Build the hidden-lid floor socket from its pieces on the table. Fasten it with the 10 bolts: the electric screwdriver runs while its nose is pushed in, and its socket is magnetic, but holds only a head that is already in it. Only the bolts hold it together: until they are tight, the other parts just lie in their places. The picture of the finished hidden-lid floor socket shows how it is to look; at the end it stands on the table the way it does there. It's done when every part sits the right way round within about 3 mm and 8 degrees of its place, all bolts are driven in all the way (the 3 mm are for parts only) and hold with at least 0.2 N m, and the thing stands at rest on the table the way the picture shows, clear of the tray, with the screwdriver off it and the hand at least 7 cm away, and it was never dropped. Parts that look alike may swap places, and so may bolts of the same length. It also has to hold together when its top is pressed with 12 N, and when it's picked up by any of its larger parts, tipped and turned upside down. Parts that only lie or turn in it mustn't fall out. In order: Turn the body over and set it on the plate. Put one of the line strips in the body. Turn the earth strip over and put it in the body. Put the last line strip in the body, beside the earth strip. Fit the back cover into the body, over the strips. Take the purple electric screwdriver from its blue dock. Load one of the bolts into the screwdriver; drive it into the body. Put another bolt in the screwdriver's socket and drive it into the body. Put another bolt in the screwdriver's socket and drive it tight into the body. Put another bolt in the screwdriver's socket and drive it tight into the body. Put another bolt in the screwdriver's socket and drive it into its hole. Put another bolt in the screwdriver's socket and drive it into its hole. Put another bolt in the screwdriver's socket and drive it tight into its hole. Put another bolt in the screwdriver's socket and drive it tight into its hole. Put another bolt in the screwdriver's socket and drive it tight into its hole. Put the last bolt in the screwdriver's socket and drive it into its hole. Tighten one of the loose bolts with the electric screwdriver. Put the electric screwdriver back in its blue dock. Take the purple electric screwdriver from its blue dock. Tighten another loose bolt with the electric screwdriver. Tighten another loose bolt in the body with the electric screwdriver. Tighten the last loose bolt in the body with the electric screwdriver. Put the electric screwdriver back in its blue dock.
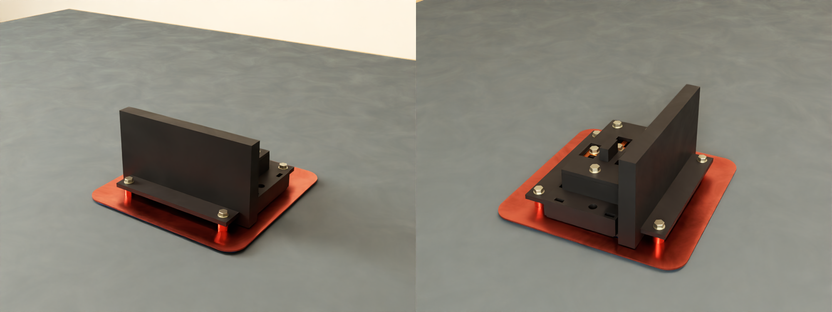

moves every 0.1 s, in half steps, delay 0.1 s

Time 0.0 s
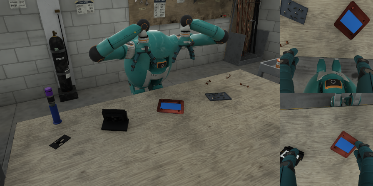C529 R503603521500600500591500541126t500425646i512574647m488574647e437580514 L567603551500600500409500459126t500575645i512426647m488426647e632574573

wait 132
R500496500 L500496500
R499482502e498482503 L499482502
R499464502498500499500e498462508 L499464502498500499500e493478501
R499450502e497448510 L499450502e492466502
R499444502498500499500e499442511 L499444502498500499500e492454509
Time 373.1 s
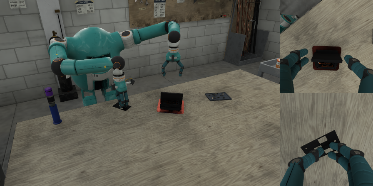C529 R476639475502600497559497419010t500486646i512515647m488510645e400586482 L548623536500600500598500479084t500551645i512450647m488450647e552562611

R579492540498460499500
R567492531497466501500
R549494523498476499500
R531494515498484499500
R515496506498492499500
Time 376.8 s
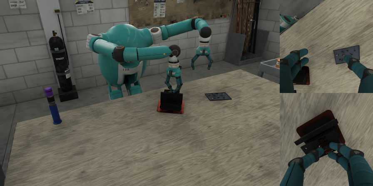C529 R546637507503600496580496440009t500486646i512515647m488510645e470582516 L602623561500600500598500480084t500551645i512450647m488450647e605561636

hold
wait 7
R499506497
R498510495
R498514495
R499514497
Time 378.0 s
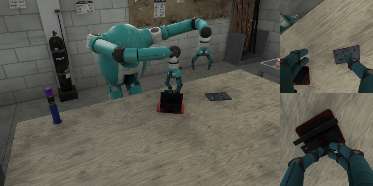C529 R546638507503600496580496440009t500486646i512515647m488510645e470583516 L602623561500600500598500480084t500551645i512450647m488450647e605561636

R500512500
R502508501
hold
hold
hold
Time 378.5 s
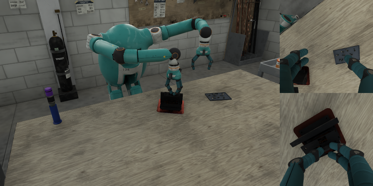C529 R546640506503600496580496440009t500486646i512515647m488510645e470584516 L602623561500600500598500480084t500551645i512450647m488450647e605561636

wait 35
R499502497
R498506496499500502500
R498512496
R499520497501500503500
R498528496501500503500
R498534496
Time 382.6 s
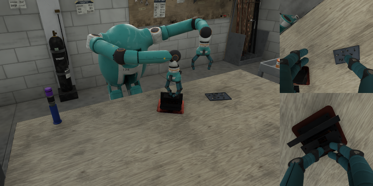C529 R546644506501600496580497440009t500486646i512515647m488510645e471586517 L602623561500600500598500480084t500551645i512450647m488450647e605561636

R498536499
R500532500
R500524500
R500514500
R500508500
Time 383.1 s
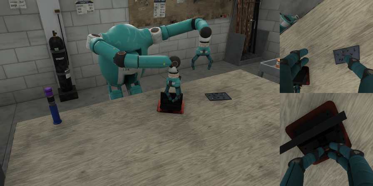C529 R546652505501600496580497440009t500486646i512515647m488510645e471590518 L602623561500600500598500480084t500551645i512450647m488450647e605561636

hold
hold
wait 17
R499500502
hold
hold
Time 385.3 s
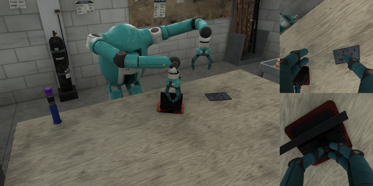C529 R545653505501600496580497440009t500486646i512515647m488510645e471591518 L602623561500600500598500480084t500551645i512450647m488450647e605561636

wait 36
R499502502
R501502503500498500500
hold
hold
hold
hold
hold
hold
hold
hold
hold
hold
hold
hold
hold
hold
hold
hold
hold
hold
hold
hold
R500500500500502500500
hold
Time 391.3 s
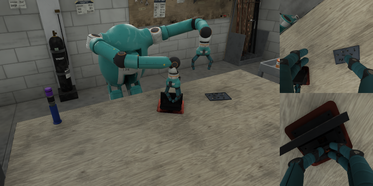C529 R546653506501600496581497441009t500486646i512515647m488510645e471591518 L602623561500600500598500480084t500551645i512450647m488450647e605561636

hold
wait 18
R500502500
R500504500
hold
R500502500
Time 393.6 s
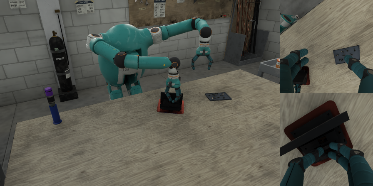C529 R546653506501600496580497440009t500486646i512515647m488510645e471591518 L602623561500600500598500480084t500551645i512450647m488450647e605561636

hold
hold
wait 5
Ri500493497
Rt500508497i500490496m500497499
Rt500510496i500488495m500495498
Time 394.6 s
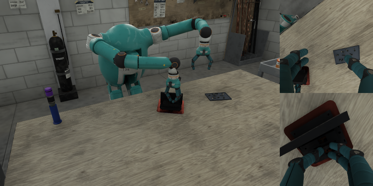C529 R546653506501600496580497440008t500487645i512513646m488510645e471591518 L602623561500600500598500480084t500551645i512450647m488450647e605561636

R500504500t500502499i500497499m500499500
R501510503t500494502i500505502m500504501
Rt500489502i500509502m500509502
Ri500507502
hold
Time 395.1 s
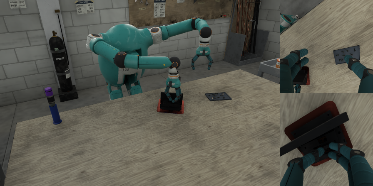C529 R546653506501600496580497440012t500485645i512516646m488513646e471591518 L602623561500600500598500480084t500551645i512450647m488450647e605561636

hold
R500500500m500502500
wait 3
R501498498m500500501
R501496498
R501490498
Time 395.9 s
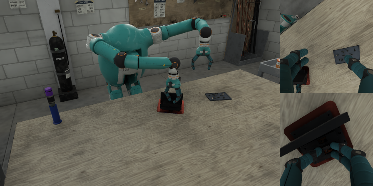C529 R546654506501600496580497440019t500481645i512517647m488517646e471592518 L602623561500600500598500480084t500551645i512450647m488450647e605561636

R500486500t500498500i500502500m500502500
R500478500t500490500i500511500m500510500
R501474498t500490501i500510500
R501470498t500492500
R500470500t500488500i500512500m500512500
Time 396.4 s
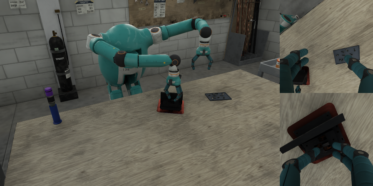C529 R546648506501600496580497440035t500473646i512525647m488525647e471588517 L602623561500600500598500480084t500551645i512450647m488450647e605561636

R499474502t500482500i500518500m500518500
R499480502t500476500i500525500m500525500
R500486500t500479500i500522500m500522500
R500492500m500515499
R500496500m500507499
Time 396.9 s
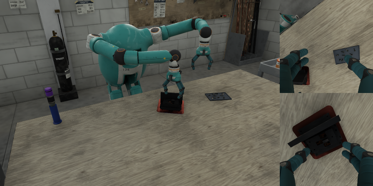C529 R546643506501600496580497440082t500450646i512549647m488549648e471586517 L602623561500600500598500480084t500551645i512450647m488450647e605561636

hold
hold
hold
hold
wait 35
R499504502500494500500t500493500i500507500m500506500
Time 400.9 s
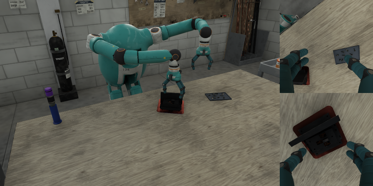C529 R546642506501600496580497440094t500444646i512555647m488556647e471586517 L602623561500600500598500480084t500551645i512450647m488450647e605561636

R498510503502486501500e498498499
R495520504502472501500m500506500
R494530506503456502500
R493538508503452502500
R496538507503458502500
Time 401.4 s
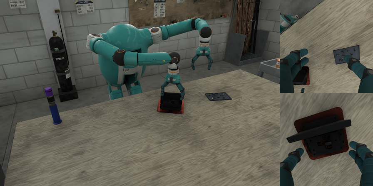C529 R545647507500600498593499463107t500437646i512562647m488562647e470587517 L602623561500600500598500480084t500551645i512450647m488450647e605561636

R495534504502474501500
R496526502500488500500
R497520501
R498516499
R501512498
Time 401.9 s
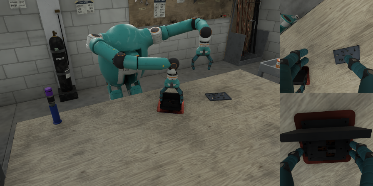C529 R544655508500600499598500479108t500437646i512562647m488562647e470592517 L602623561500600500598500480084t500551645i512450647m488450647e605561636

R501506498
R500502500
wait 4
Rt500506500i500495500m500494500
Ri500490500m500490500
hold
